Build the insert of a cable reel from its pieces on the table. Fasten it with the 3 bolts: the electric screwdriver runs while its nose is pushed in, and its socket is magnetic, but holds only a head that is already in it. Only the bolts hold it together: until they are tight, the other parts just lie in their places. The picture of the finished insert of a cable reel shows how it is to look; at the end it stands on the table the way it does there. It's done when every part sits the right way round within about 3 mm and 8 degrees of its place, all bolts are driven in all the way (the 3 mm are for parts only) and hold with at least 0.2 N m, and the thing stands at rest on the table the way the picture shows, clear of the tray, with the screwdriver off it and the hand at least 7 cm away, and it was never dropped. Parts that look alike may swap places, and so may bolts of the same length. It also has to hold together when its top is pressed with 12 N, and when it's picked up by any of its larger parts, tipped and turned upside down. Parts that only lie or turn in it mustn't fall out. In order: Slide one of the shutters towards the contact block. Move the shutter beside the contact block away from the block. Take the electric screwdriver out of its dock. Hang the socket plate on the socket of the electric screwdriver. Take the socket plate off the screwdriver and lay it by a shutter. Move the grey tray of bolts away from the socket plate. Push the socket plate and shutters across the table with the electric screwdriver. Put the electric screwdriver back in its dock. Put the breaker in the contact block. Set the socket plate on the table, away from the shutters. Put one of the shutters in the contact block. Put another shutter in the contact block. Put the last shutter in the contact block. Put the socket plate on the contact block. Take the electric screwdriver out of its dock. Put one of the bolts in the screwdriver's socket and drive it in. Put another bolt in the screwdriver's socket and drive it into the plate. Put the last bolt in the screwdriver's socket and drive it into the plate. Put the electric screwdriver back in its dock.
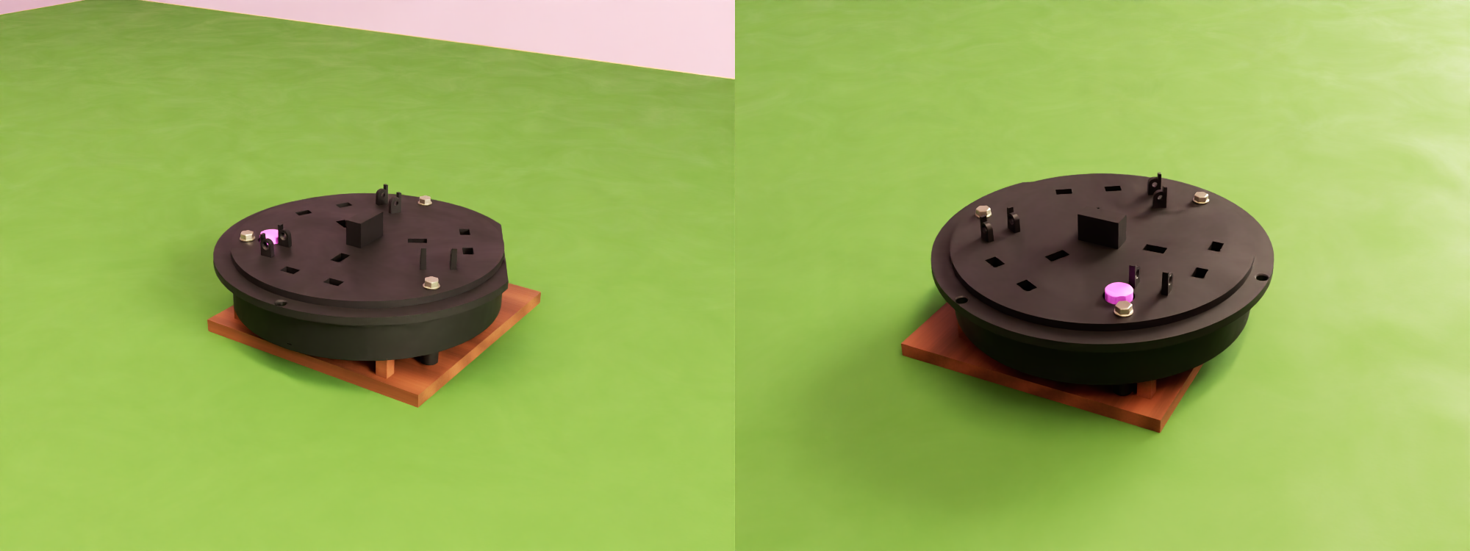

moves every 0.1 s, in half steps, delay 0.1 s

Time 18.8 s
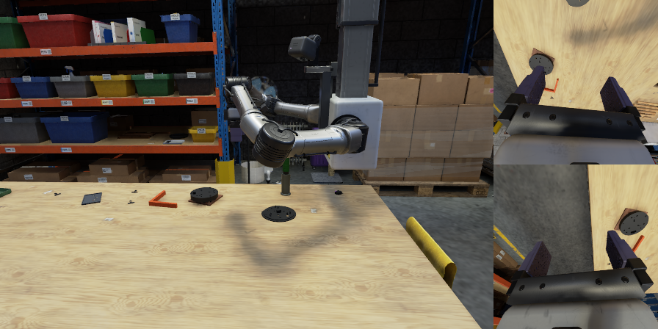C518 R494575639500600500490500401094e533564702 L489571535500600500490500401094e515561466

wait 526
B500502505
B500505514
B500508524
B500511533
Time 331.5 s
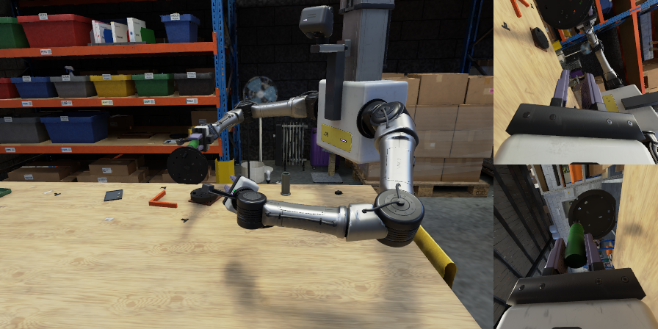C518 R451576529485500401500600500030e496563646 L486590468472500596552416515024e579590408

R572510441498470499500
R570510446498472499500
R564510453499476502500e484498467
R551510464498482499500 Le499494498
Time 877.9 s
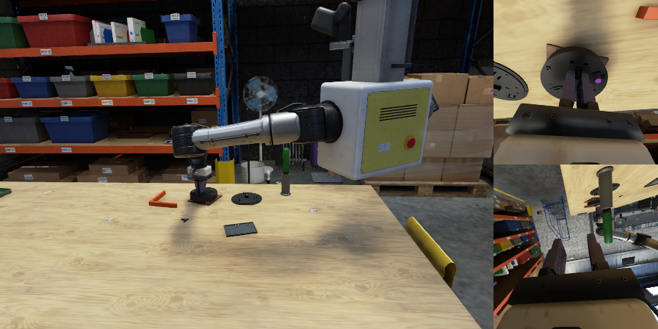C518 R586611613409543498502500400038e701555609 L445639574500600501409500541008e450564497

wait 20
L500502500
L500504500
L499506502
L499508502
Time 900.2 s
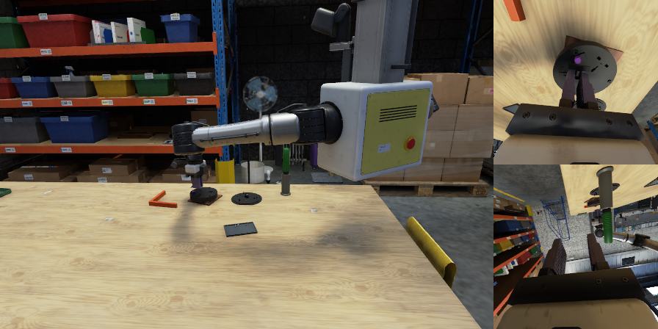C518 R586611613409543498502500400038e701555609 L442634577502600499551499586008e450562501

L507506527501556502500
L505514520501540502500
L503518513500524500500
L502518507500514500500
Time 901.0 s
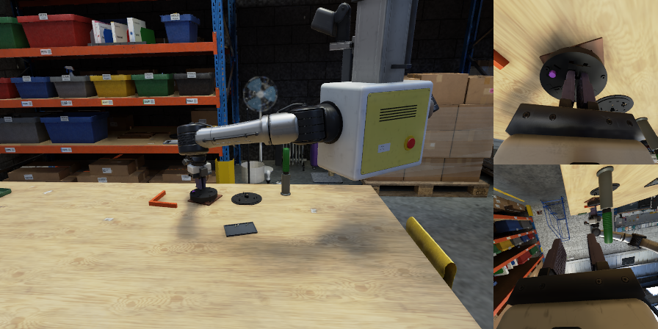C518 R586611613409542498502500400038e701555609 L444639583501600500581500559008e452565507

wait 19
L500502500
L500504500
L501506498
L501508498499500498500
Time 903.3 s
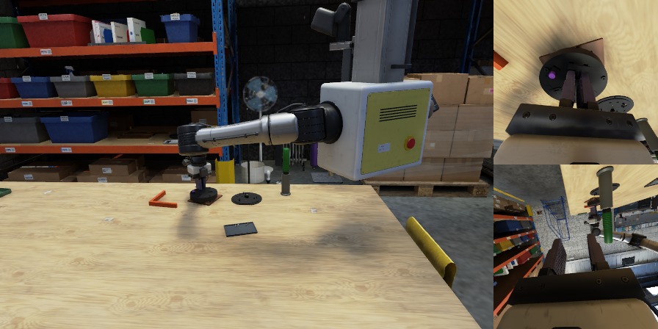C518 R586611613409542498502500400038e701555609 L444640583501600500581500559008e452565507

L501508498
L502506501
L502504501
L500502500501500498500
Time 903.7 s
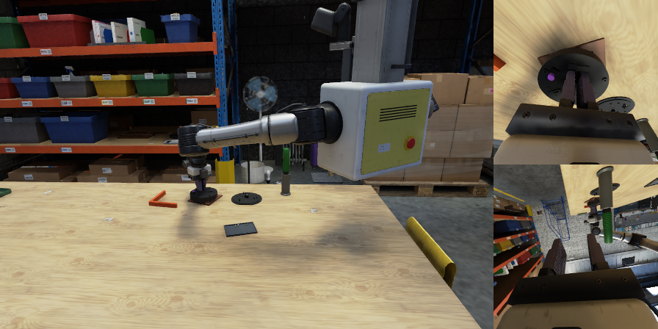C518 R586611613409542498502500400038e701555609 L444641583502600499581499559008e452566507

hold
hold
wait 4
L500502500
L500504500
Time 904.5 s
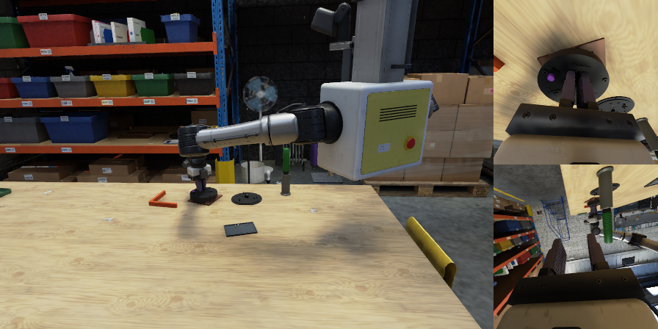C518 R586611613409542498502500400038e701555609 L444641583503600499581498559008e452566507

L500506500
L500506500
L500506500
hold
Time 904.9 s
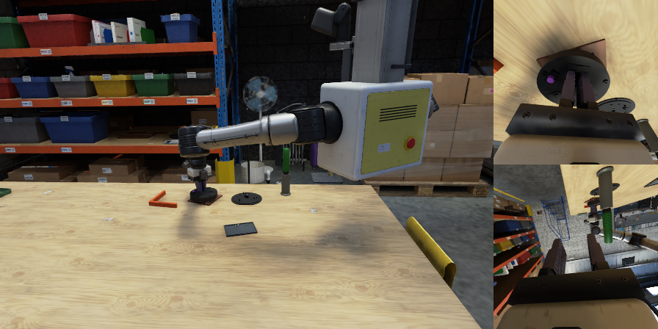C518 R586611613409542498502500400038e701555609 L444642583503600499581498559008e453567507

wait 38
L500502500500500500507
hold
hold
hold
hold
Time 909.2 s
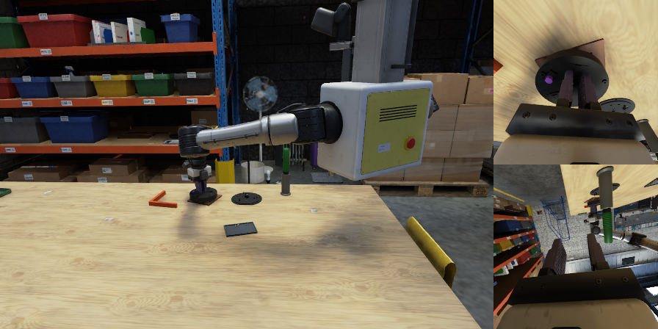C518 R586611613409542498502500400038e701555609 L444642583502600499581498559015e453567508

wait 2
L501500498
L501498498
L499490498
L500480500
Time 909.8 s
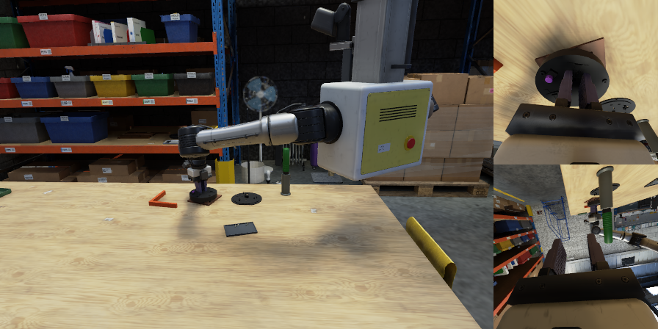C518 R586611613409542498502500400038e701555609 L444642582502600499581499559015e452566507

L499474502e496482499
L499472502
L498476501
L500482500
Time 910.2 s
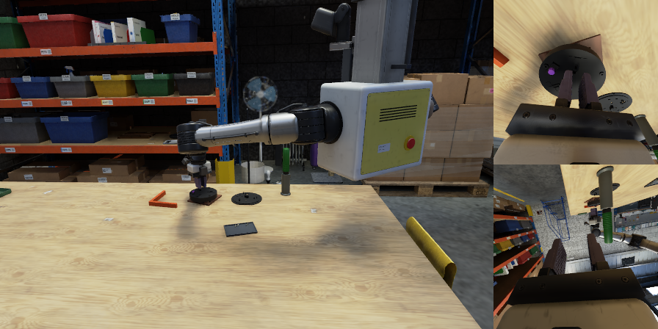C518 R586611613409542498502500400038e701555609 L444636583502600499581499559015e452563506

hold
L500498500
hold
hold
hold
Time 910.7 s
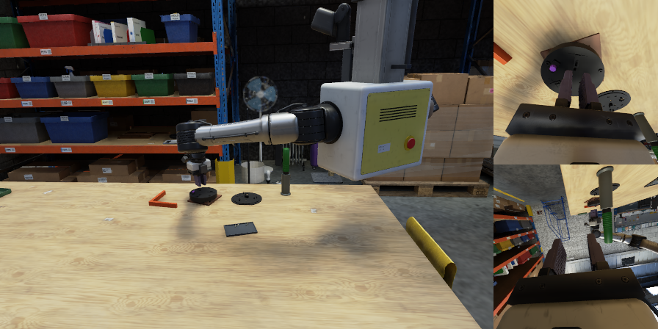C518 R586611613409542498502500400038e701555609 L444635583502600499581499559015e452563506

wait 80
L509500496
L522500489
L539500479
L557500472
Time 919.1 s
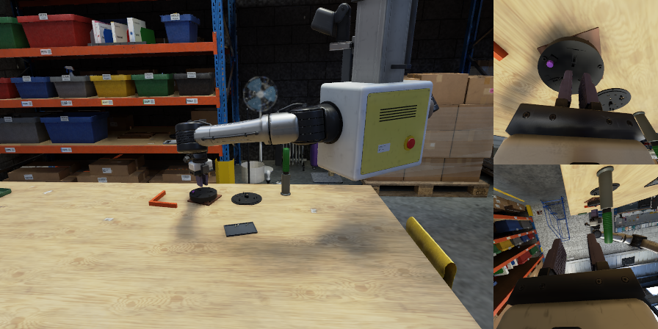C518 R586611613409542498502500400038e701555609 L449635581502600499581499559015e451562504

L576502464
L592502458
L590502458
L580500464e496494484
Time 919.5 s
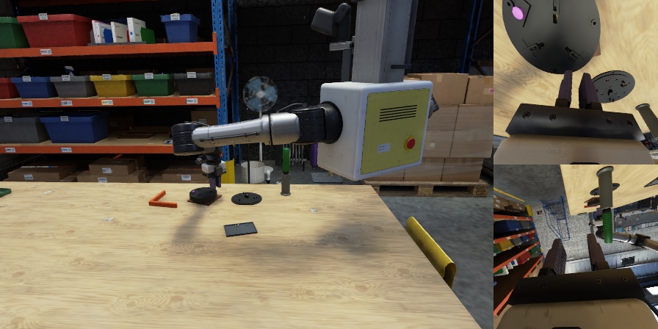C518 R586611613409542498502500400038e701555609 L466635572502600499581499559015e449562497

L559500474
L538498483
L519500491
L507500496
